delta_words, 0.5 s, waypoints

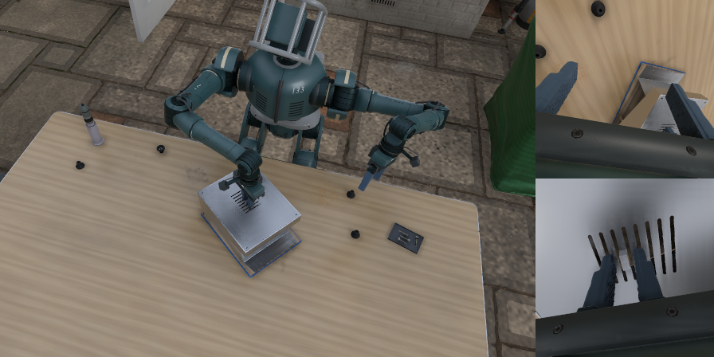R 1 1173 750, 0 100 0, -61 0 79, 22. L 389 1061 764, -25 93 -28, -63 -38 -68, 98. Base. Camera 1332, 5 81 58, 100 -6 0

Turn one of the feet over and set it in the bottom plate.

R left 2 up 67 away 6 tipnear 5 ccw 27 tipright 9 open 26 L right 4 down 91 near 35 tipaway 10 ccw 13 tipright 4 close 66
